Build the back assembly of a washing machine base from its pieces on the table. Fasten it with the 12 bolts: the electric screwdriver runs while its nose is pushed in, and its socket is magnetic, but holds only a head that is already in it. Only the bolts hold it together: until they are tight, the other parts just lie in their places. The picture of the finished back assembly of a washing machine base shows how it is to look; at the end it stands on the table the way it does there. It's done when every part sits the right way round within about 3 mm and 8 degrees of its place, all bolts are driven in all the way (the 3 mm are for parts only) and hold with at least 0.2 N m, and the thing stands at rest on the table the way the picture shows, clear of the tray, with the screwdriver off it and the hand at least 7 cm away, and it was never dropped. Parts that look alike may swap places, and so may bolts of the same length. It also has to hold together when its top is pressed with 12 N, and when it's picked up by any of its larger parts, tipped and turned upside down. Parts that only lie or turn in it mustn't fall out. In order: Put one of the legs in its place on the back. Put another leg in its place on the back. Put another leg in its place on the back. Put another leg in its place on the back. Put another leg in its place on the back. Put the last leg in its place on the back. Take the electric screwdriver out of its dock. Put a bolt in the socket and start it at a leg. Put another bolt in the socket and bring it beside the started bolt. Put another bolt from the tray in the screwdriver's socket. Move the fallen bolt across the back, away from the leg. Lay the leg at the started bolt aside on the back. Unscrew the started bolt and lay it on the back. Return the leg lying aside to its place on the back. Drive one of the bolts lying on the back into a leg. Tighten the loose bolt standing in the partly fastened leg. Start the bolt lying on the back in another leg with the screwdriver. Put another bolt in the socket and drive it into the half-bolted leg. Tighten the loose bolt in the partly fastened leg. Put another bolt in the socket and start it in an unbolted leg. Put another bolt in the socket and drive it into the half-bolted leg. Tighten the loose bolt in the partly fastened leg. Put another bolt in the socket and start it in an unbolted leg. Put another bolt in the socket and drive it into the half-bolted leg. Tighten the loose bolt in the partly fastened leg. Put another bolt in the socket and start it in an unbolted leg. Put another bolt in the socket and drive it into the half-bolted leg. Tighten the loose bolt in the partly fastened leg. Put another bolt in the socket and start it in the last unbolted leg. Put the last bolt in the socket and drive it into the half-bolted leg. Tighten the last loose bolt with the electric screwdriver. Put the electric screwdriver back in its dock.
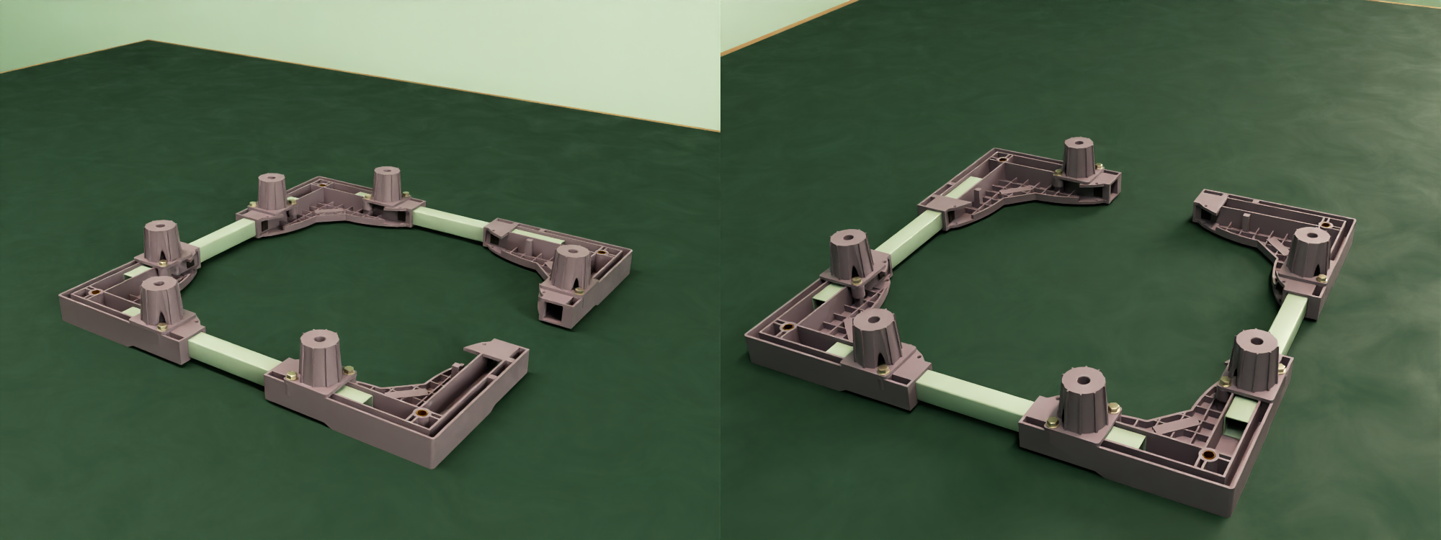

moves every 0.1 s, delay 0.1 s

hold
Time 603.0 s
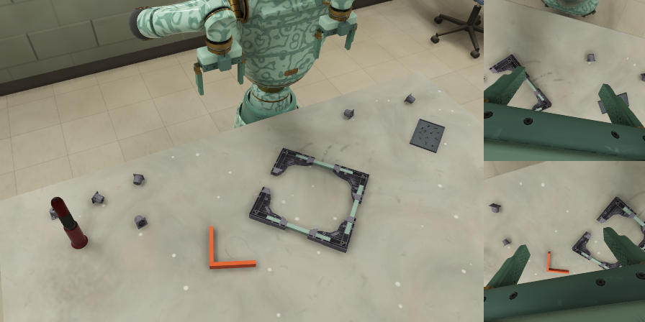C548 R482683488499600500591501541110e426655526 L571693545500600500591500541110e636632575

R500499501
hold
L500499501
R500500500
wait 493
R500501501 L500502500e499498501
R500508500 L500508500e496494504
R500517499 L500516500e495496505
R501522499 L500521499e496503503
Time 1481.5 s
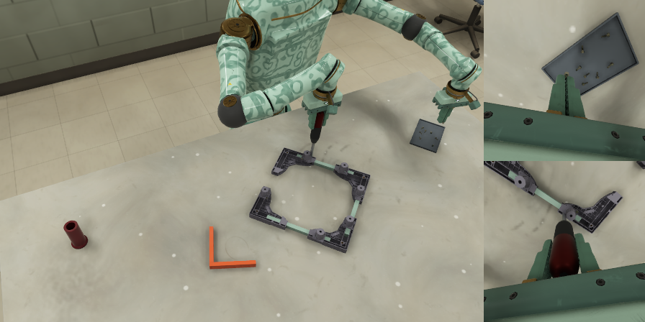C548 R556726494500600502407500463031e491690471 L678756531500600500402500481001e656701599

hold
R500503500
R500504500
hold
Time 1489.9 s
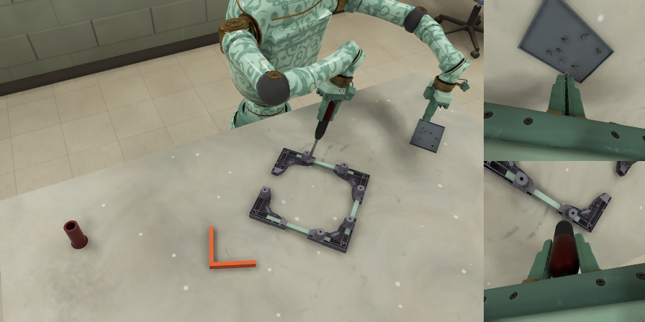C548 R565729504476593473411468468031e520673476 L661752527484597483502483401001e660699609

R503501505497500501500 L480494497503457516500
R501499503499500500500 L480494498504457517500
R501497502 L480495498505457517500e501494508
R501495501 L481496497506457518500
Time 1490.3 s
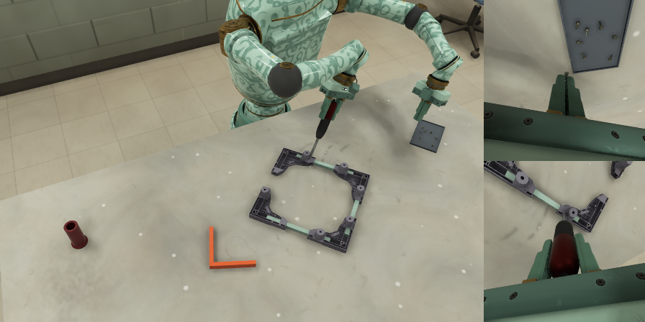C548 R566730506473591468412463470031e526670479 L653750526476594474565496424001e661698613

R500492501 L480495498506458520500
R500490500501499499500 L480496498507459521500
R499484497503499497500 L481495498508460521500
R497481496504500497500 L480494497509461522500
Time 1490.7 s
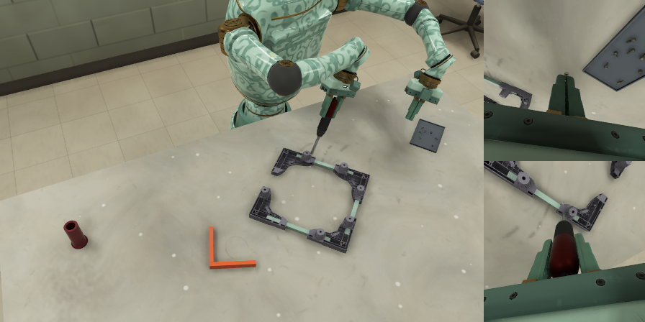C548 R567727506474591469412464469031e525668479 L645748524469589465595525480001e661696617

R497483498502501498500 L480494498510461523500
R501487499501501498500 L481495499511461524500
R506484500503502496500 L481495498511462525500
R510479498506504493500 L480495498512463526500e502495505
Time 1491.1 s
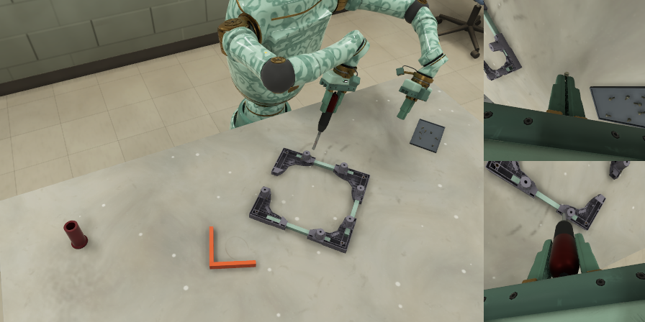C548 R566720505477594473411469468031e520664478 L637746524463583458575554539001e662696619

R514475496510507490500 L480494498513464526500
R519473494513509487500 L481494497514465527500
R522475493514509486500 L481494497514466528500
R523478492515510486500e491516494 L480495498514466529500
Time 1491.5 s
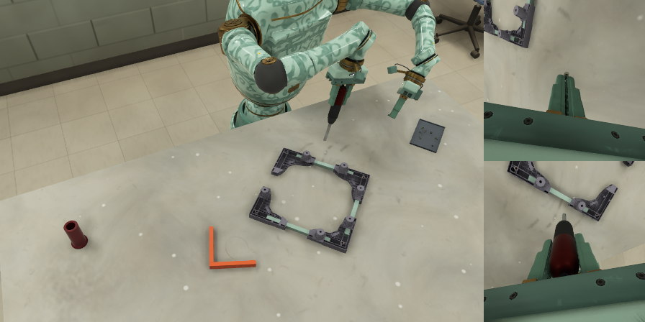C548 R573710503489599489404487474031e515664476 L628744523457575451517561578001e662694621

R523480492516511486500 L480495499515468529500
R523482493516511486500 L480496498516469530500
R523485493516510487500 L481496497515472529500
R522489495516509489500 L481497495514475526500
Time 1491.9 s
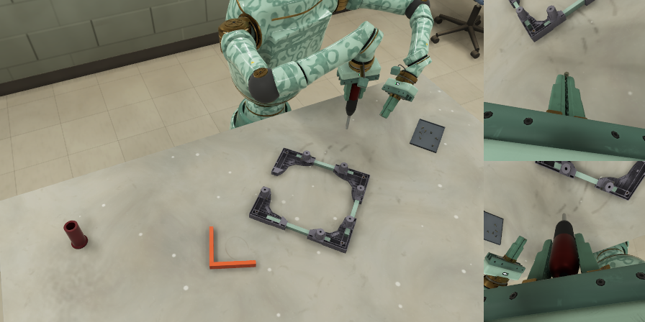C548 R583701500511599513401512489031e512671474 L619743522451567444453534582001e662693622

R520496498513507491500e503523499 L481500492511481519500
R516503500510506493500 L481502488507488513500
R511509503506504496500 L483506485504494507500
R507510505503501498500 L486508486
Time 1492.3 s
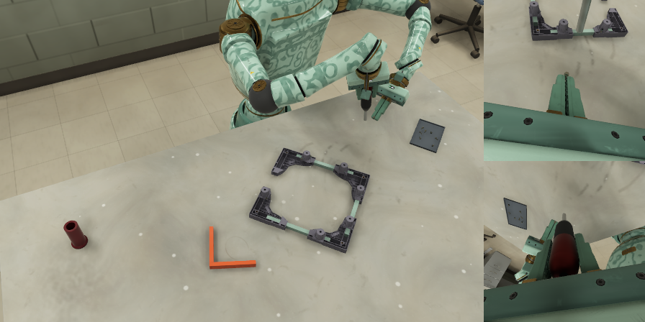C548 R592700498526592530404526504031e513680473 L611743518448561440426503567001e662694618

R504509505 L490506490
R502506504 L494503494
L497501497
hold
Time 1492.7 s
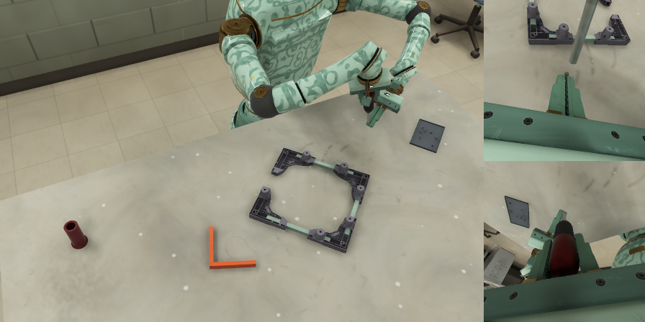C548 R594704500528590532404528506031e514684474 L606746513448561440424500565001e661695611

hold
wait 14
R499499500
R499501500
R500502499
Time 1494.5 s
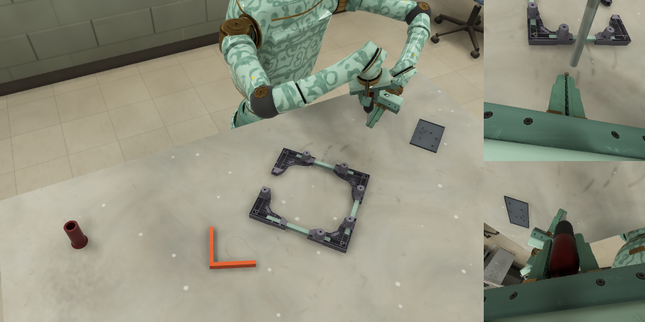C548 R594704500528590532404528506031e514684474 L606746513448561440424500565001e661695611

R501503499
R501504500
R501504501
R501503501
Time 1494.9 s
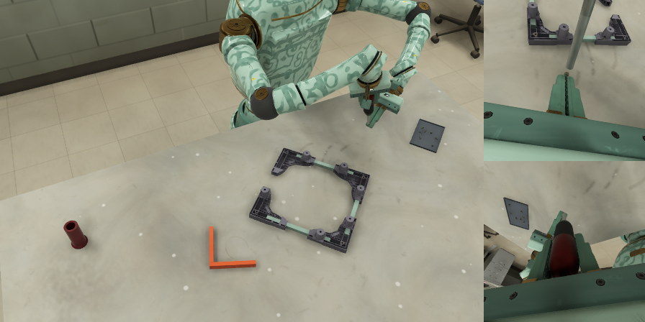C548 R595706499528590532404528506031e514685474 L606746513448561440424500565001e661695611

R501501501
R501501502
R500501502
R500501501
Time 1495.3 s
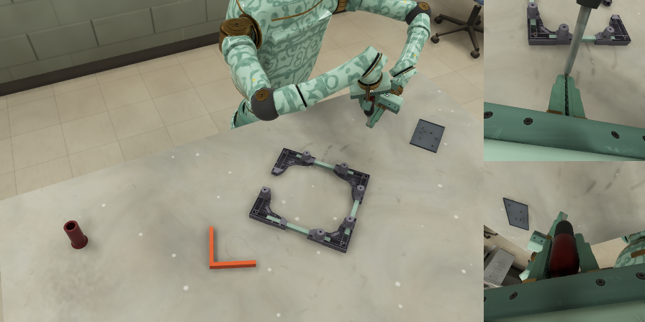C548 R595708500528590532404528506031e514686474 L606746513448561440424500565001e661695611

R500500501
R501499501
R500499502
R498499502501501500500
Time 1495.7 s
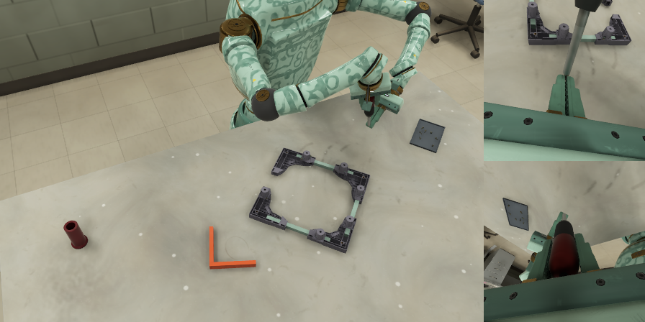C548 R596708500528590532404527506031e514687474 L606746513448561440424500565001e661695611

R498499501502504501500
R498500500503508503500
R499500500505515505500
R500499500506521507500
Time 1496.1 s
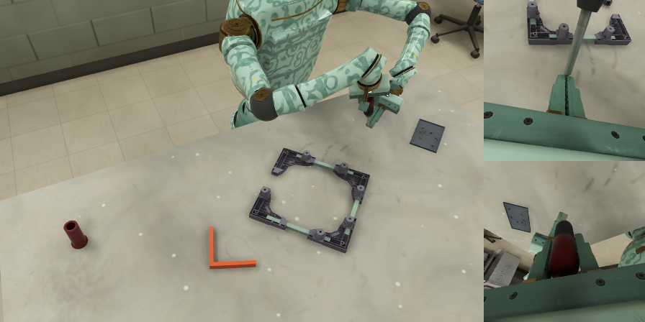C548 R595708500528590533404524516031e514686474 L606746513448561440424500565001e661695611

R501499500507525509500 L499498501
R501498501508527509500
R500499501508527509500
R500499501508526509500
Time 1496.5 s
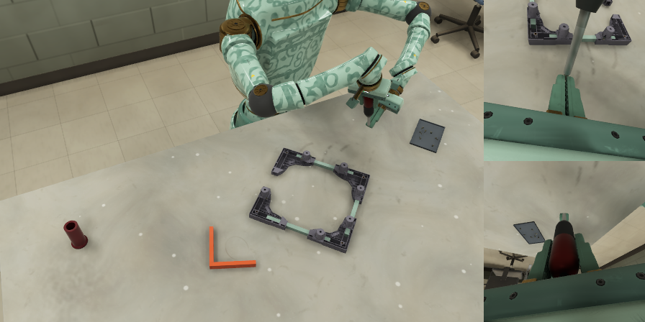C548 R596708500528590532415508553031e512682473 L606746513448561440424500565001e661695611

R500499500508527509500
R500499500508527509500
R500499500508527509500
R499499499508527509500
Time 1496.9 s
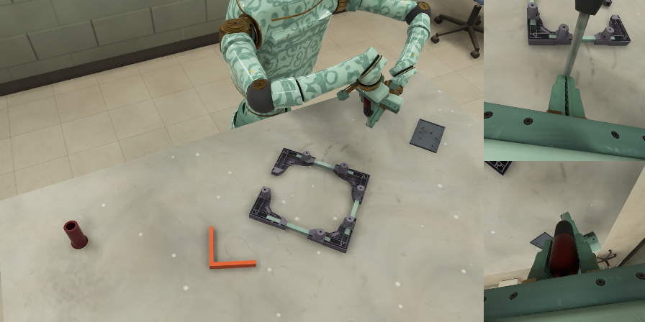C548 R596709500528590532444489582031e511678473 L606746513448561440424500565001e661695611

R499499499508527509500
R499499500508527509500
R499498501507526509500
R499498501507526509500
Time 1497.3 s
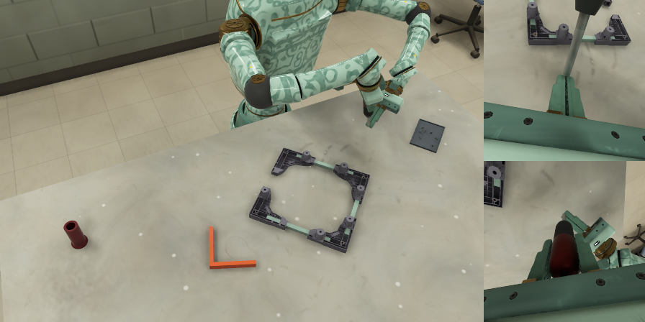C548 R596709500528590532484472595031e509674473 L606746513448561440424500565001e661695611

R500499500507525508500
R500499500507523508500
R500499499505518506500
R499499500503512504500
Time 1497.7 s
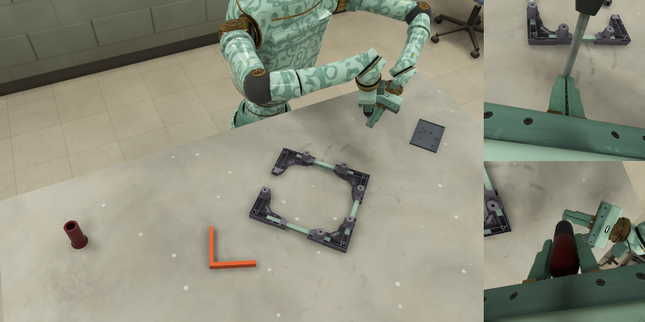C548 R596709500528591532522462590031e509670473 L606746513448561440424500565001e661695611

R499499500501506502500
hold
hold
hold
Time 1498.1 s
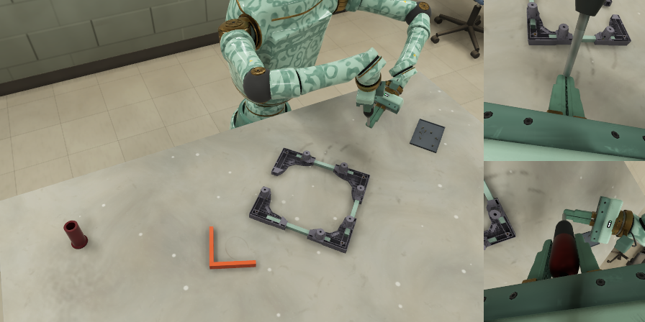C548 R596709500528591532530461587031e509669473 L606746513448561440424500565001e661695611

hold
hold
hold
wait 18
L500500500500500500540
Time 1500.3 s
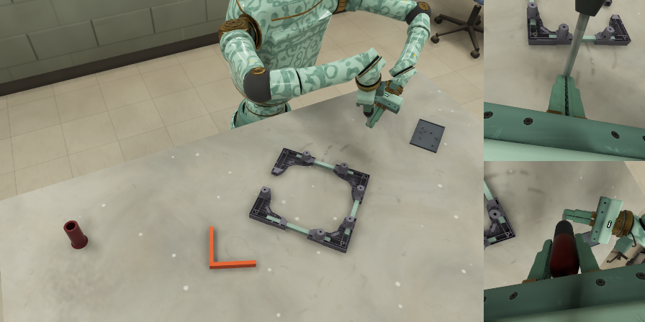C548 R596709500528591532530461587031e509669473 L606746513448561440424500565001e661695611

L500500500500500500540
L499499501500500500529
hold
hold
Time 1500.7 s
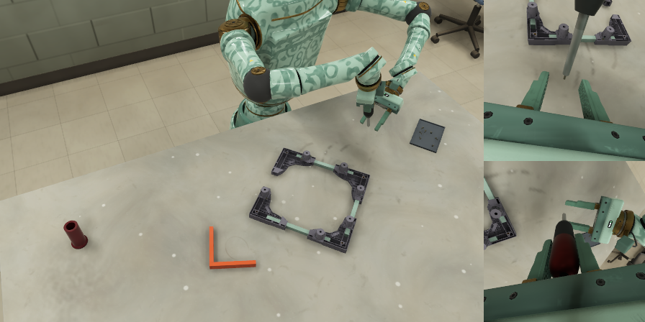C548 R596709500528591531530461587031e509669473 L606746513448561440424500565046e661695611

hold
hold
R499496500 L502497502
R497494499 L504495505
R495491496499498500500 L508491510499501499500
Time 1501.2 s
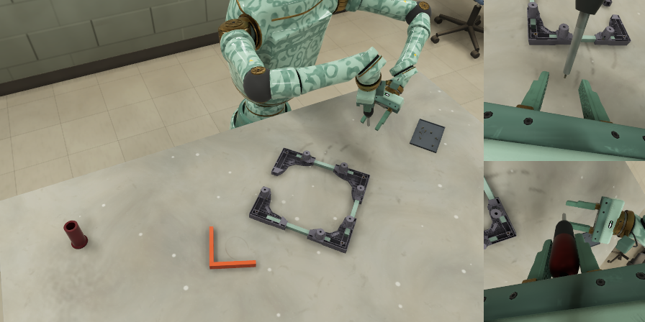C548 R596708499528591531530461587031e509669473 L607745513448561440424500565046e661695611

R493489493497495500500 L511489513498504496500
R490490489493491501500 L513490511495509490500
R487495485489486502500 L514494509492516484500
R485501483487480503500 L514499506488523478500
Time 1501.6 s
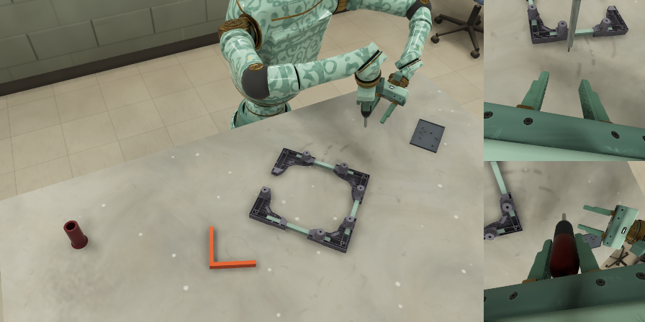C548 R592705495524594526521469593031e507666473 L612741518449563442432512572046e662693617

R484505483485476505500 L513504503486529473500e500499497
R485508483485475506500 L513506502486532471500
R486510483486475506500 L513506502486534471500
R487513487488478506500 L513506502486536472500
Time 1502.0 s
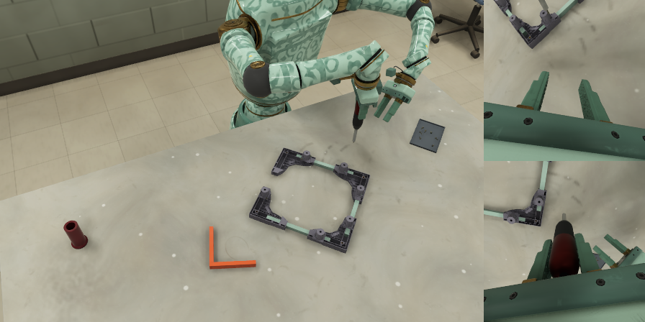C548 R586708488510599511488490599031e508665474 L619743519453572450481547586046e662693616

R490515491491483506500 L513506501486536474500
R493515494494488504500 L513505501487537475500
R496512497497494502500 L514505502488538476500
R497509499 L513505501488539477500
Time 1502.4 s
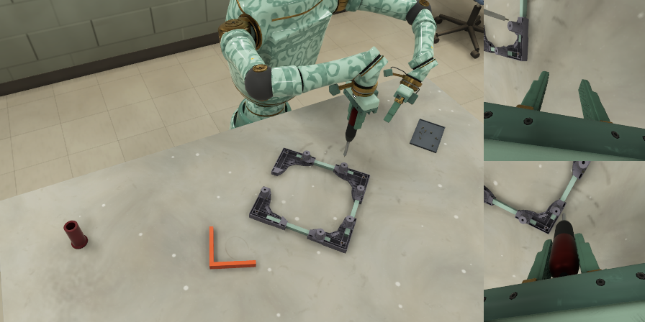C548 R582715484501600500465500594031e509667474 L625746519457581460547558566046e662694613

R499506500500499500500 L514505501489540478500
L514506502490541479500
L514506502490542480500e497499489
L514506502491543481500
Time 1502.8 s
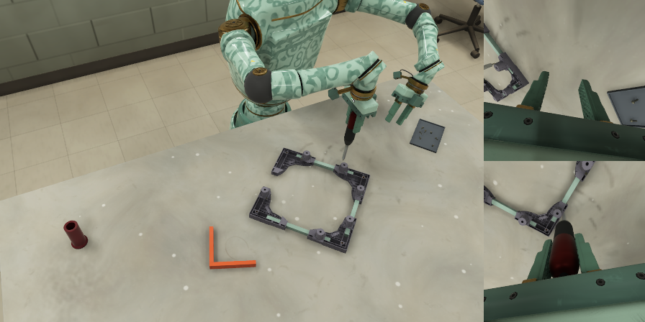C548 R582717483501600500464500593031e509669473 L631748519463588470590542513046e660696609

L514505502492543482500
L513506502493543484500
L514505502494544486500
L513504502495545487500
